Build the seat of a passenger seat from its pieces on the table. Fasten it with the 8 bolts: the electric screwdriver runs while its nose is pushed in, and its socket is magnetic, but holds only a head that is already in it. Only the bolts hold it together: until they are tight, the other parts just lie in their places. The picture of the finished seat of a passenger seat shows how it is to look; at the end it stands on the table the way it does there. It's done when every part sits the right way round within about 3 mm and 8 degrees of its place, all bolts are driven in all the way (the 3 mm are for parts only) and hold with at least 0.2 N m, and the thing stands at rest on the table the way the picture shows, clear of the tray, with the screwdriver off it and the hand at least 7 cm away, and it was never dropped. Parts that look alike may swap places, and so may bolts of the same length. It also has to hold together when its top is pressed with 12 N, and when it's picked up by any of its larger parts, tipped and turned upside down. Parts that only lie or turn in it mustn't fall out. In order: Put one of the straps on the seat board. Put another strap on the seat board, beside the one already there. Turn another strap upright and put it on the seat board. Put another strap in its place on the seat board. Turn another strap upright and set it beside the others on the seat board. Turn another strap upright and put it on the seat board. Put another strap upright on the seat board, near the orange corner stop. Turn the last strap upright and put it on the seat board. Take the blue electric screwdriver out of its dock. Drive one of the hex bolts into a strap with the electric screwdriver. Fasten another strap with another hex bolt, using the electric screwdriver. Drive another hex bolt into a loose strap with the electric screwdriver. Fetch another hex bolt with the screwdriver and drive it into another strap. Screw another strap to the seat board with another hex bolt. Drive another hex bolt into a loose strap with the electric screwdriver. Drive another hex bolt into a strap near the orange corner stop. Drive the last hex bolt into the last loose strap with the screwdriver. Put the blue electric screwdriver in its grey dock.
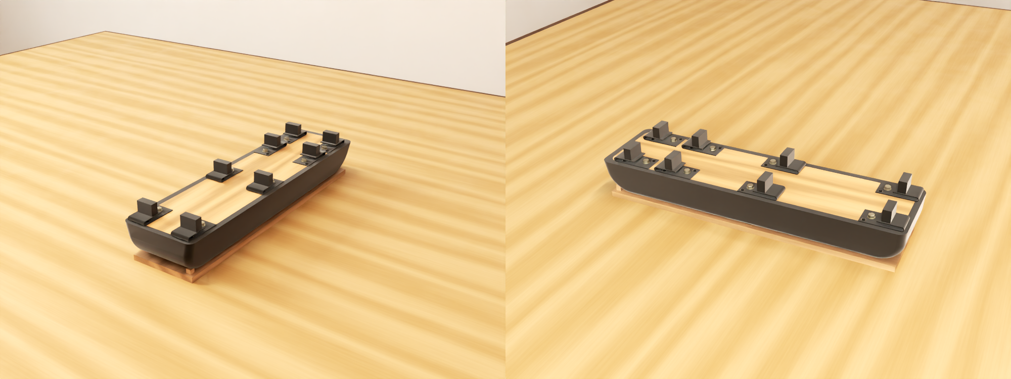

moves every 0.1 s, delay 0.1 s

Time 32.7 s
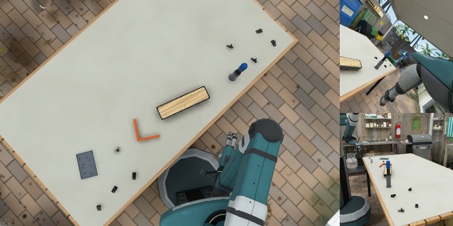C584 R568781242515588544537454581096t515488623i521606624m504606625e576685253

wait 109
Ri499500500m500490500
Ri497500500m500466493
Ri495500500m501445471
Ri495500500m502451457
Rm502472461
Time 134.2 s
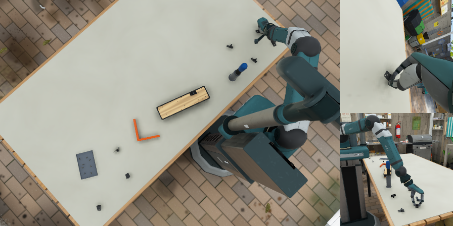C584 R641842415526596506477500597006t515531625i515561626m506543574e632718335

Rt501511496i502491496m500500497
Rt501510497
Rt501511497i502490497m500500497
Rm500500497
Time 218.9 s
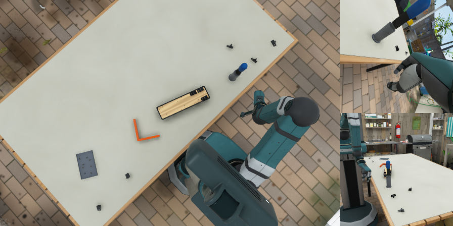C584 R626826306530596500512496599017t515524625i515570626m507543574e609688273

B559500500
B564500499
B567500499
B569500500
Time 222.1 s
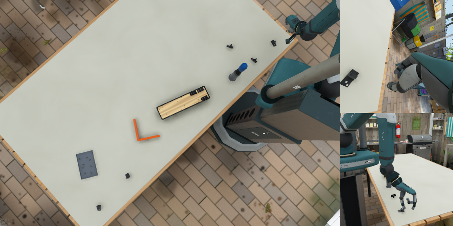C584 R671826412526596513467496594017t515524625i515570626m507543574e670687373

R497499499 B500500574
R502500500500501501500 B500500570
R506500500500502500500 B500500563
R509500501500502500500 B500500554
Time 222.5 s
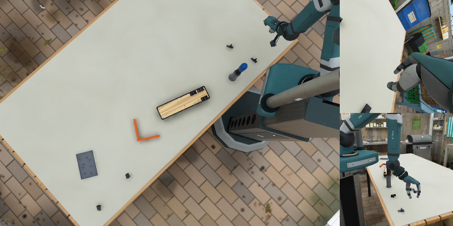C584 R643826410522596518446496584017t515524625i515570626m507543574e651687373

R513500503500503500500 B500500544
R516500504500504500500 B500500533
R519500505500505500500 B500500521
R521500505500506500500 B500500509
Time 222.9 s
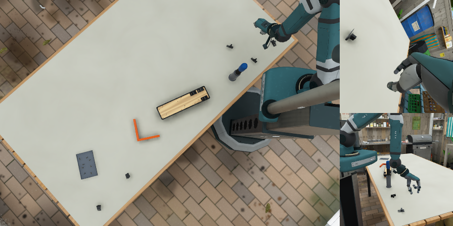C584 R632826408521596520439496579017t515524625i515570626m507543574e643687372

R522500505500506500500
R518500504500504500500
R512499502500502499500
R506499501500501500500
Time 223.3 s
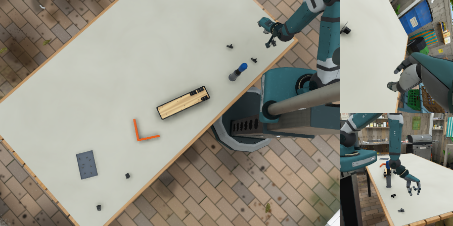C584 R638826409522596519444496583017t515524625i515570626m507543574e647687373

hold
hold
R501500500500500500500
hold
hold
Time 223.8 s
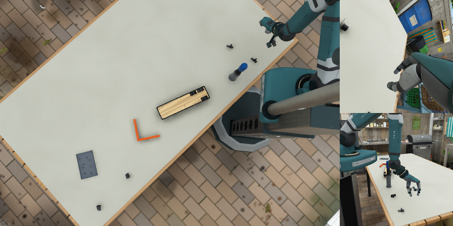C584 R640826410522596519445497583017t515524625i515570626m507543574e648687373

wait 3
Rt500501500i500499500
R503500497
R508501493500501499500t500503500i500497500
R517503487500502499500t500504499i500495499m500500499
R525507481500503498500t501508498i501491498m500500497
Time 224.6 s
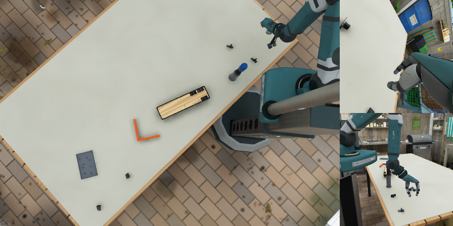C584 R642826408523595519446497584015t515526624i515568626m507543574e649687373

R530511477500504497500t500510498i501489497
R534516475500505497500t500507499i501493499m500500497
R532517476500505497500t500505499i500496499m500500497
R528517479500505497500t500494502i499506502m500500502
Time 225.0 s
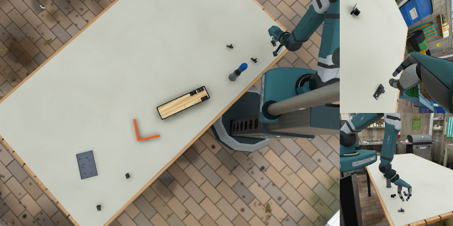C584 R655832398528594517451499587001t516535623i516558624m507543571e655692378

R521513486500504498500m500500502
R513508491t499494502
R507504496500501499500m499500502
hold
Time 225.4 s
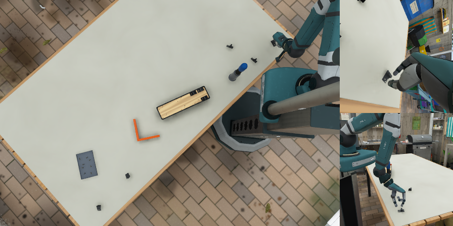C584 R662836392531594516455500589009t515529625i516564625m507543572e661700383

hold
Rm500501501
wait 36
R500501500
R499503502
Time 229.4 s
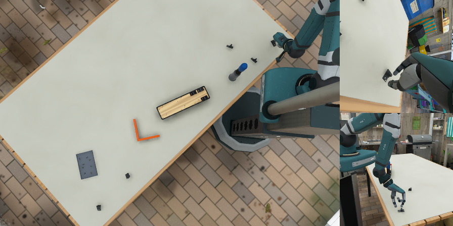C584 R663836392532594516455500590010t515529625i516564625m506544574e662701383

R499505505500499500500
R498507508
R497509508500498499500
R497510507
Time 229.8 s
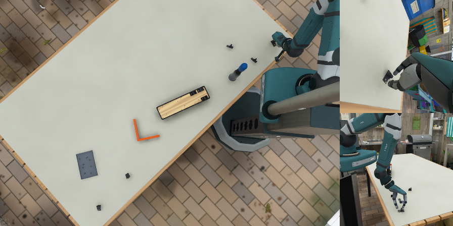C584 R662839394532594516454500589010t515529625i516564625m506544574e661702384

R498508505
R499505503
R499503501
hold
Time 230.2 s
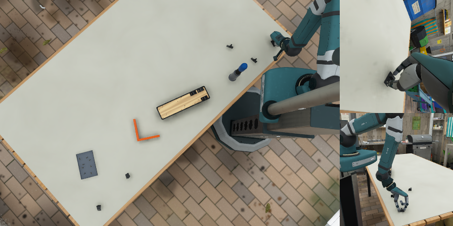C584 R661842396532593516453501588010t515529625i516564625m506544574e660706385

hold
Rt500505500i500497500
Rt500507500i500495500
Ri500495500
Rt500506500i500495500
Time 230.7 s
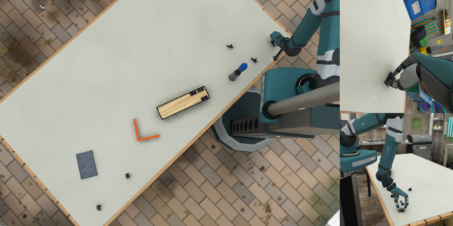C584 R661842396532593516453500588005t515532625i516562626m506544574e660706386

Rt500506500
Rt500503499
Rt501505498i501494498m500500497
hold
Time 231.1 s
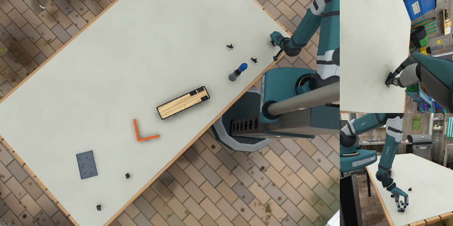C584 R661842396532593516453500588000t515536625i515560626m506544575e660706386

R500500500500500500500t501507498i501492498m500500497
R500501500m500500497
Rm500500497
Rm500500497
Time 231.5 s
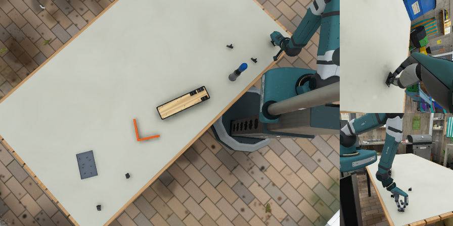C584 R661842396532593517453500588000t515537624i516557626m506544571e660706385

Rm500500497
Rm500500497
hold
hold
hold
hold
Rt501507498
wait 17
R500500500
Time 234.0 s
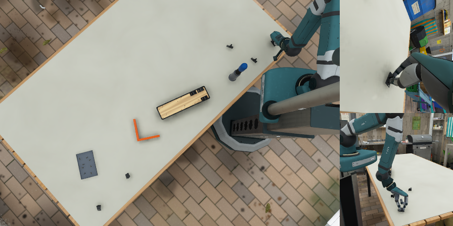C584 R661842396532593517453500588000t515537624i516556626m506544566e660706385

R500498500
R495494500500498500500
R489491500500496500500
R478489501500493500500
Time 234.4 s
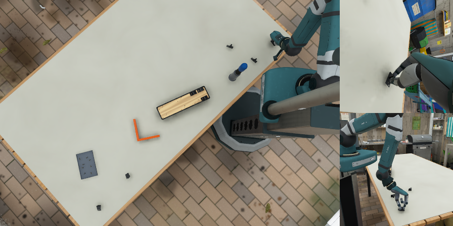C584 R660840396532593517452500588000t515538624i516557626m506544566e660704385

R466489502501490501500
R456491502501487501500
R451492501500486500500
R449492500500485501500
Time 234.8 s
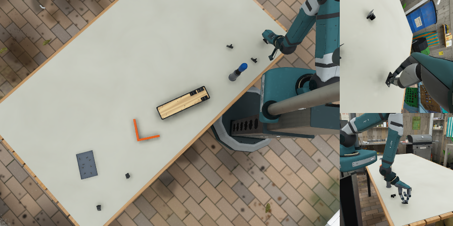C584 R645836397528593523438499579000t515538624i516557626m506544566e649699381

R447492499500486501500
R446492500500486501500
R446492502500487501500
R446492502501488501500
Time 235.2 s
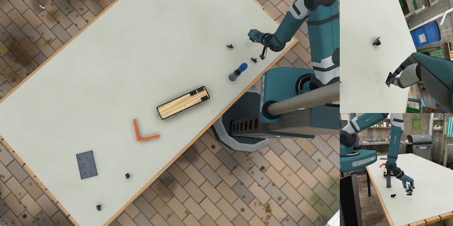C584 R622833398522593528423499564000t515538624i516557626m506544566e634695374

R447492501501488501500
R447492501500489501500
R445491502500490501500
R445491502500490501500
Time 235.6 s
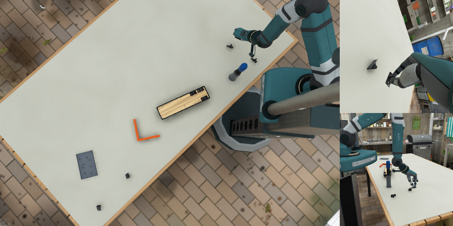C584 R600829399516593532413498550000t515538624i516557626m506544566e624692366

R446491501500491501500
R447491498500491501500
R448491494500491502500
R450492487500491502500
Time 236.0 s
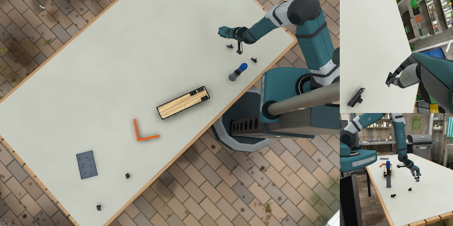C584 R577825400511593534407497537000t515538624i516557626m506544566e616690359

R452494479500491502500
R454496474500490502500
R454496472500490502500
R454496471500491502500
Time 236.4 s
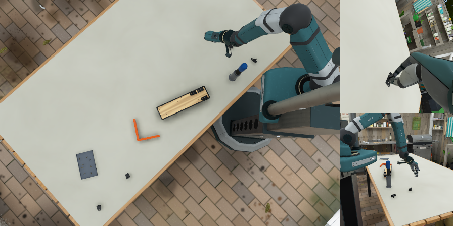C584 R557823391504593535403495524000t515538624i516557626m506544566e609691351

R454495470500491502500
R454495471500491501500
R454495471500491501500
R455496471499492502500
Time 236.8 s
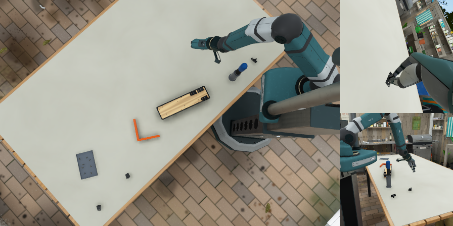C584 R537821380498594535401494511000t515538624i516557626m506544566e602693343

R456496471499493502500
R462497468500493502500
R470499464500492502500
R482501459500492501500
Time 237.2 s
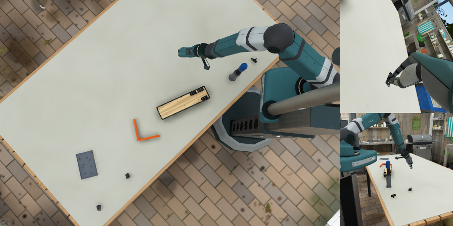C584 R520820367492594534400492500000t515538624i516557626m506544566e596696336

R492502455499492501500
R498503452499492502500
R501505451499492502500
R503506451499492501500
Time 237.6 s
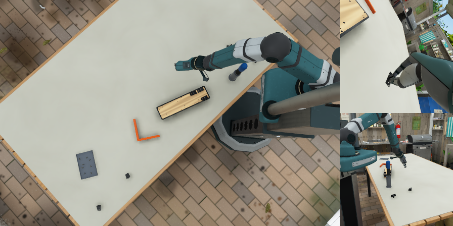C584 R516821348487593533401490488000t515538624i516557626m506544566e593696328

R503506451499492501500
R504506450499491501500
R505507449499491501500
R504506454499492501500
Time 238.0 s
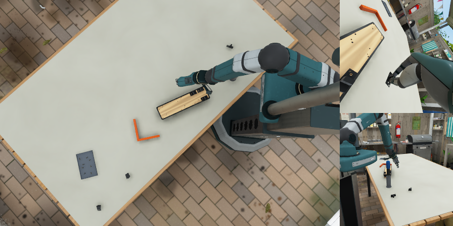C584 R518824327481593530404488476000t515538624i516557626m506544566e591696318

R503505460500493500500
R501503471500494500500
R501502481
R501501489499499500500
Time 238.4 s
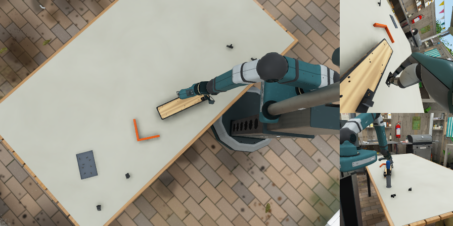C584 R519825313478593528406488467000t515538624i516557626m506544566e589697310

hold
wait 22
Ri501494498
hold
hold
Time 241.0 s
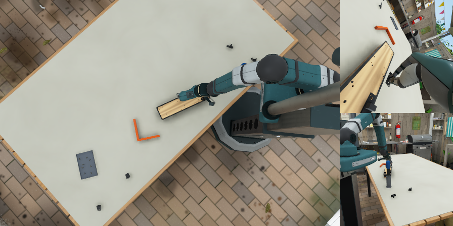C584 R519826311478594527406488467000t515538624i516557626m506544566e589697309

hold
Ri501495498
hold
hold
hold
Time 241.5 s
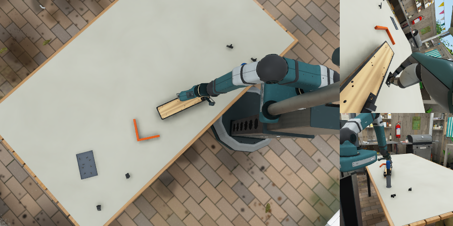C584 R519826311478594527406488467000t515538624i516557625m506544566e589697309

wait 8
R500500499
R499501497501499501500
R497502495501498501500
R495504491501497501500
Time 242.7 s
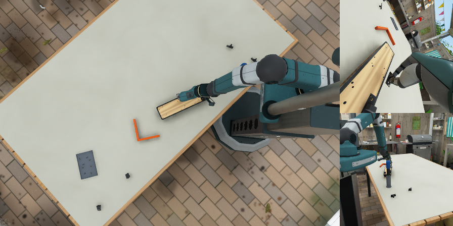C584 R518826310477593527407487466000t515538624i516557625m506544566e589697309

R494506489501496500500
R494507489501497500500
R496507491501497501500
R498507494
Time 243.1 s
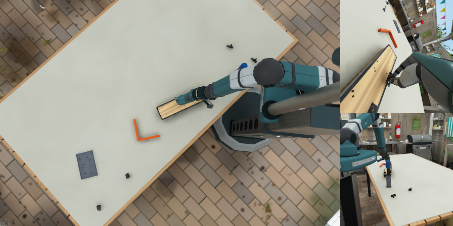C584 R516829306475593528409487462000t515538624i516557625m506544566e588700306

R499506497t502506499
R499505498
R500504499
R501503500t501506498
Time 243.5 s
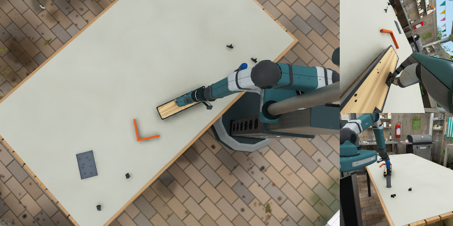C584 R515831305474592528409487460000t515538625i516557625m506544566e586703305

R501504500
hold
R501504500
hold
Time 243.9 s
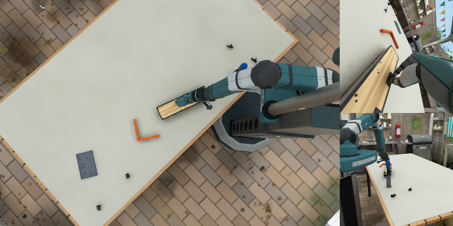C584 R515831305474592528409486460000t515539624i516557625m506544566e586703305

hold
hold
hold
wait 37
R500502500
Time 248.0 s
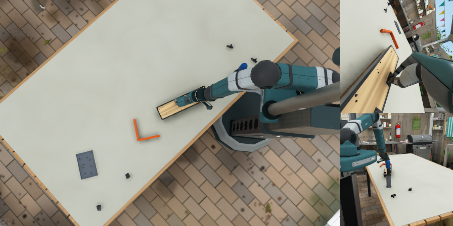C584 R515831305474592528409486460000t515539624i516557625m506544566e586703305

R500501500
R500499500
R500498500
hold
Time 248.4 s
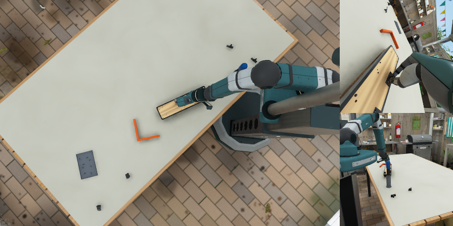C584 R515831305474593528409487460000t515538624i516557625m506544566e586703305

R501500501
R501502500
R500504500
R500504500
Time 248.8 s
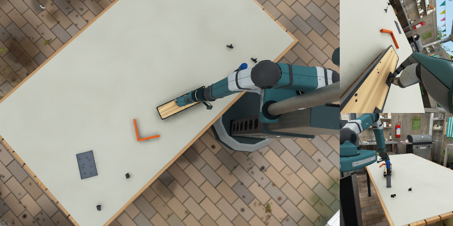C584 R515831305474592528409487460000t515538624i516557625m506544566e586703305

hold
R500504500
hold
hold
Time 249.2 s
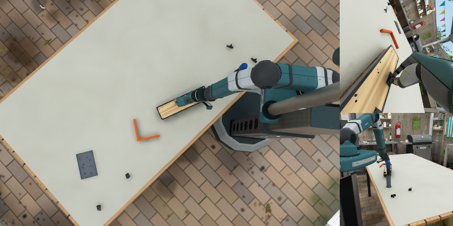C584 R515831305474592528409486460000t515538624i516557625m506544566e586703305

hold
hold
hold
hold
hold
hold
hold
hold
hold
hold
hold
hold
hold
hold
Rt502506498
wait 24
R501503500
